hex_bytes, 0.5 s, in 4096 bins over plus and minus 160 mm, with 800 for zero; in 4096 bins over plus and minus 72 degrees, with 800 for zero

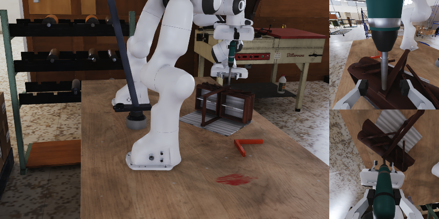R 356 293 1774, 0 100 0, -100 0 4, 31. L 360 461 1793, -13 14 -98, -99 0 13, 56. Camera 674, 1 34 94, 100 -3 0

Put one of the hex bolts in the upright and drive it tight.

80180285C800800800FEE8008008008008008004DA
